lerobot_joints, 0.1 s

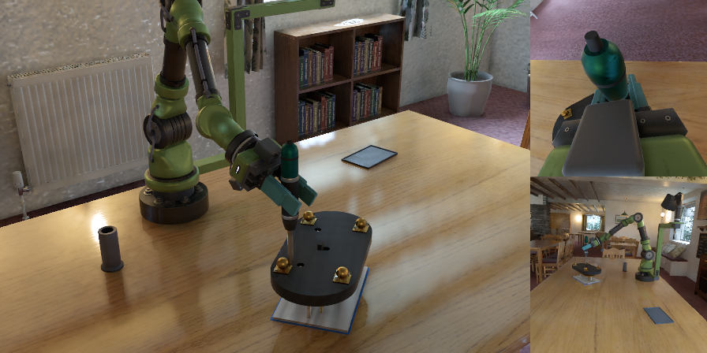R joints -12 14 -28 116 99 36 -128, 533 -25 243, 86 23 -46, 26 -97 -1, 35. Camera 1268 -612 718, -74 52 -42, 58 81 -2
{"j1.pos": -12.5, "j2.pos": 13.9, "j3.pos": -28.0, "j4.pos": 115.8, "j5.pos": 99.0, "j6.pos": 36.3, "j7.pos": -127.8, "grip.pos": 37}

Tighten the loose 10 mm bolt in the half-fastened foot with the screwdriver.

{"j1.pos": -12.4, "j2.pos": 14.4, "j3.pos": -28.0, "j4.pos": 116.0, "j5.pos": 99.8, "j6.pos": 36.6, "j7.pos": -128.8, "grip.pos": 0}
